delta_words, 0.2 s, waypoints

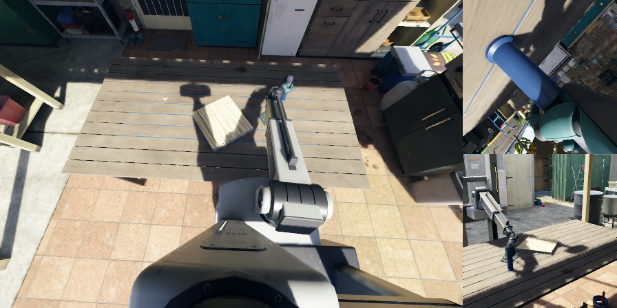R 416 760 768, 99 3 15, -15 18 97, 0, tips 35 63 103, 19 31 73, 5 29 74, -8 25 71, -20 29 71. Base. Camera 884, 0 93 36, 100 0 0

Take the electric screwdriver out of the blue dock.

R left 1 near 2 ccw 1 tipright 1t499503499i500497489m500500500r500502482l503500475
